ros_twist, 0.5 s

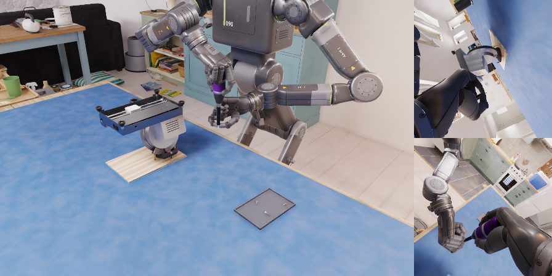R 361 181 260, -3 2 -100, -23 97 2, 28, tips 16 27 125, 23 70 125, 5 69 125, -10 43 56, -22 42 51. L 367 184 134, 92 33 -21, -34 94 0, 0, tips 18 -40 106, 19 -53 107, 7 -44 66, -10 -42 59, -21 -41 53. Base. Camera 1058 834 621, -62 -62 -49, -71 70 0

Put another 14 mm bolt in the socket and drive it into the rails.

right_twist: {linear: {x: 0.000, y: 0.001, z: 0.000}, angular: {x: 0.00, y: 0.00, z: 0.00}}
right_gripper: {position: 0.013}
right_thumb: {thumb_x: 0.000, thumb_y: 0.000, thumb_z: 0.000}
right_index: {index_x: 0.000, index_y: 0.000, index_z: 0.000}
right_middle: {middle_x: 0.000, middle_y: 0.000, middle_z: 0.000}
right_ring: {ring_x: 0.000, ring_y: 0.000, ring_z: 0.000}
right_little: {little_x: 0.000, little_y: 0.000, little_z: 0.000}
left_twist: {linear: {x: 0.000, y: -0.001, z: -0.006}, angular: {x: 0.00, y: 0.00, z: 0.00}}
left_gripper: {position: 0.000}
left_thumb: {thumb_x: 0.001, thumb_y: -0.002, thumb_z: -0.002}
left_index: {index_x: 0.000, index_y: 0.000, index_z: 0.000}
left_middle: {middle_x: 0.000, middle_y: 0.000, middle_z: 0.000}
left_ring: {ring_x: 0.000, ring_y: 0.000, ring_z: 0.000}
left_little: {little_x: 0.000, little_y: 0.000, little_z: 0.000}
cmd_vel: {linear: {x: 0.000, y: 0.000}, angular: {z: 0.000}}
